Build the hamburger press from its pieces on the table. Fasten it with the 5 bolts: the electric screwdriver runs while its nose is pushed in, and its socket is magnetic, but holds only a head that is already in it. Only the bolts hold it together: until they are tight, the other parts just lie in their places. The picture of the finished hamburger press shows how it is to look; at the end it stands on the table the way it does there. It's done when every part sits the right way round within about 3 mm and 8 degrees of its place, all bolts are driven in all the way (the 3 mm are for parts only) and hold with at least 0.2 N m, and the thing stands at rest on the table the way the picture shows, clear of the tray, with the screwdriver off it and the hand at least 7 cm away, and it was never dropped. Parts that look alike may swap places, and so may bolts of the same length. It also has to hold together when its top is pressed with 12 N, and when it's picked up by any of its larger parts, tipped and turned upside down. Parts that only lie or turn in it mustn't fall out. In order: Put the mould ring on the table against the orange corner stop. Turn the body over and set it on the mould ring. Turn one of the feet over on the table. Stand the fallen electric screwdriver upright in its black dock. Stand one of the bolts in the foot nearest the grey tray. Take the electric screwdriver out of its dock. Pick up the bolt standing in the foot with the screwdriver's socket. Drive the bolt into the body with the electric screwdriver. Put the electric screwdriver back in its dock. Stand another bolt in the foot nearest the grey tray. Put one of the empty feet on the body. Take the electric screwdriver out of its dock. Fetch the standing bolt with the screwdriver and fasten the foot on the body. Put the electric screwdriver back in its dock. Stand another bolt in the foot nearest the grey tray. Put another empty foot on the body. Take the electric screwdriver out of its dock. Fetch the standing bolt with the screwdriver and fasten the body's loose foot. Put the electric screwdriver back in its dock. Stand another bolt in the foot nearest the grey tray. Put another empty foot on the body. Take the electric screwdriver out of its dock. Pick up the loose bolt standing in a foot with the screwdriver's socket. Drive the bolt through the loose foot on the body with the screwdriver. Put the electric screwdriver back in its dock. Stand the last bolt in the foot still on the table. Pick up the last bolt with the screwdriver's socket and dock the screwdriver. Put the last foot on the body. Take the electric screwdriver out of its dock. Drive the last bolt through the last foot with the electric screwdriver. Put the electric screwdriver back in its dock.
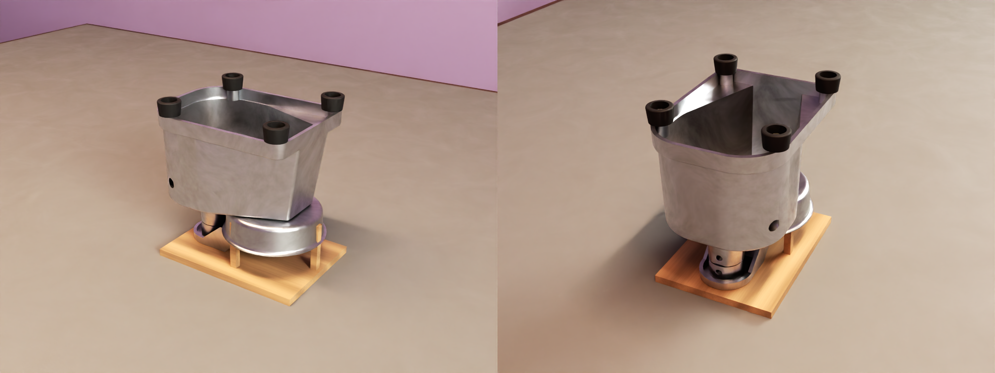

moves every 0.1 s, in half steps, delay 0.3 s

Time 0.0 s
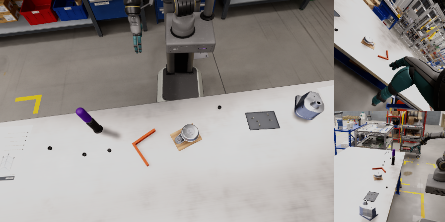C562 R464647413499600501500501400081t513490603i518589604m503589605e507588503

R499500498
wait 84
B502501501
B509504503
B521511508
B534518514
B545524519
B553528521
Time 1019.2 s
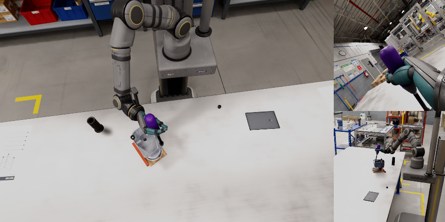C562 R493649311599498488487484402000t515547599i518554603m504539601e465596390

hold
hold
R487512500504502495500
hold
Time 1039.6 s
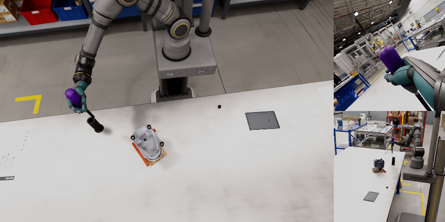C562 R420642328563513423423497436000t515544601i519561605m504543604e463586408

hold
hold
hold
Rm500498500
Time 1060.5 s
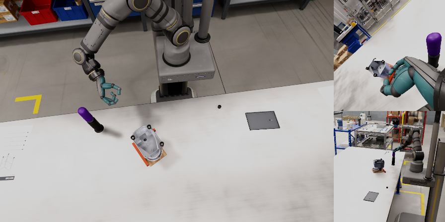C562 R447660349592532479464554424007t514525590i515553591m505537562e473589407

R615508490536470524500m500500502
R618508491532470526500
R621510492530470529500t499497502i499505502m500500501
R625512492526470531500m500500501
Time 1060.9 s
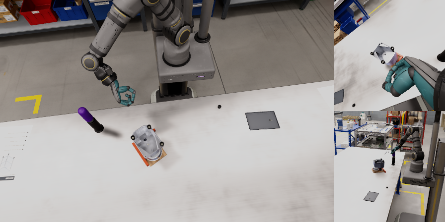C562 R464661348591541503472567431000t515533586i517542586m505537559e483584406

R629514490522470536500
R630514489518470538500
R633514489513470541500
R634516491508470539500
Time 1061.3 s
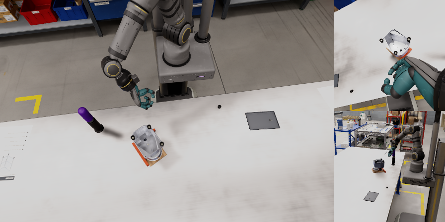C562 R483663348582552525472574439006t515526590i515553592m505536562e493581408

R637520492501470540500
R638522494497468540500
R639524496492468541500
R640526495488468536500
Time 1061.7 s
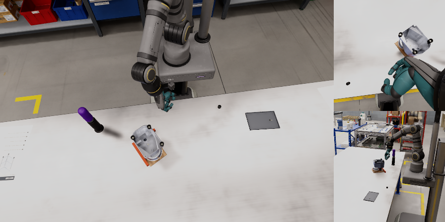C562 R503666346564565542466573440006t514526590i515553592m505537562e501579410

R643530495484468534500
R645534494479466532500
R646538496475466529500
R647538498472466524500
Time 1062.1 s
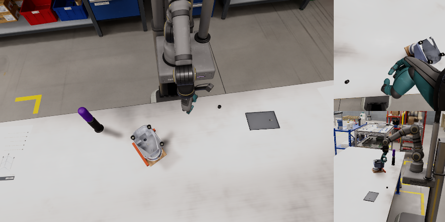C562 R525670346540577549462563432006t514526590i515553592m505537562e506579410

R644538497470466521500
R642540498469464514500
R640542499468464513500
R639546500468462508500
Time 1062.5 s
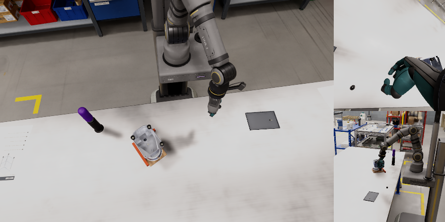C562 R547676344516588545466548419006t514526590i515553592m505537562e512581404

R637548501466462505500
R635550502468462499500
R632552501469464497500e579550478
R630556500472464495500
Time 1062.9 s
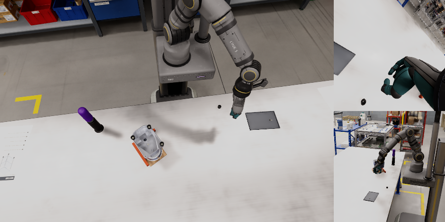C562 R570683344501595531481531407006t514526590i515553592m505537562e523586397

R626560498474464494500
R624566499477466492500
R623570500479470491500
R609572500485478492500
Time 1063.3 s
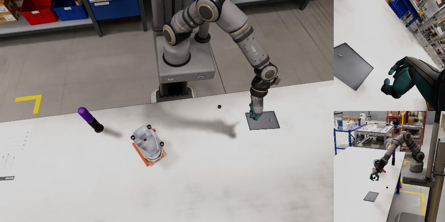C562 R591691343496599515501515401006t514526590i515553592m505537562e536593393

R592572498490484494500
R566564496
R542556493
R519536494
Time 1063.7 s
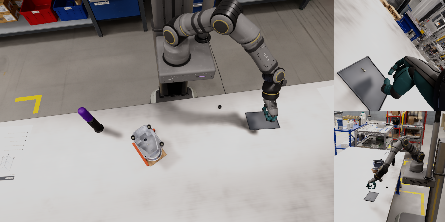C562 R612702343498600503518503402006t514526590i515553592m505537562e549605391

hold
R501506497
hold
hold
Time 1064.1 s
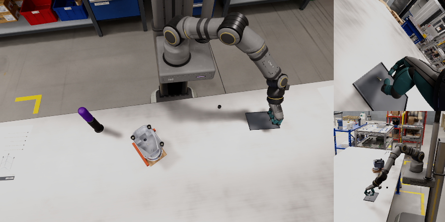C562 R621711343499600501522501402006t514526590i515553592m505537562e555616390

hold
hold
hold
hold
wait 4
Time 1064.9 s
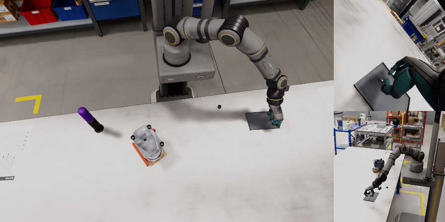C562 R621712343500600501522501402006t514526590i515553592m505537562e556617390

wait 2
R498500501
R499502503
R503508505500498500500
R505514509500496500500
R507516508
R506516506
R503514505500498500500
R501510502
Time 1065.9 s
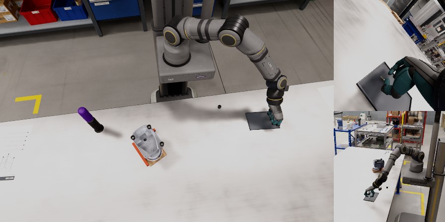C562 R622714344500600501523501403006t514526590i515553592m505537562e556617391

R498506501
hold
hold
R498500501
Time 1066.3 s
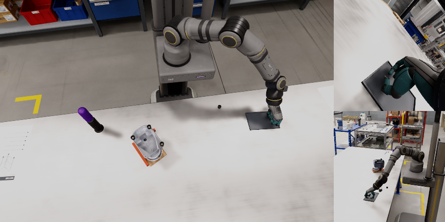C562 R623716345499600501524501403006t514526590i515553592m505537562e557619391

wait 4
R499500498
hold
hold
R497500499t500501500i500499500
Rt501504499i501497499m500500499
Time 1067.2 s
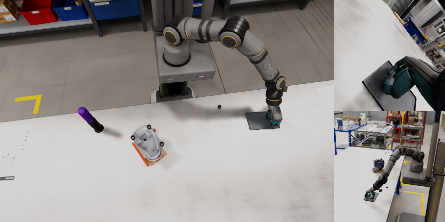C562 R623716345499600501524501403006t514526590i515553592m505537562e558619391

R498502501t501506498i501495498m500500497
Rt501506497i501494497
Rt500505498m500500497
Rt500503499i500497499m500500497
Rt500501501i500499501
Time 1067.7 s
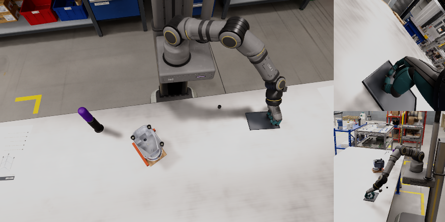C562 R623717345499600501524501403000t515530589i516549590m505537560e558619391

Rt500502500i500498500m500500497
R497500499
Rt500504499i500497499m500500497
R497502499t500503500
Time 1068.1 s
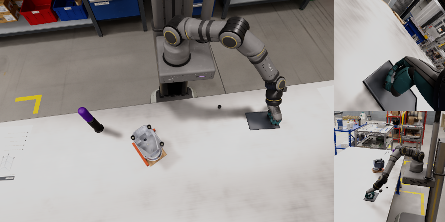C562 R623717345499600501524501403000t515533588i516546590m505537557e558620391

Rt500502500i500498500
Rt500501500i500499500m500501499
Rt500499500m500501500
Rt500502499i500498499m500500501
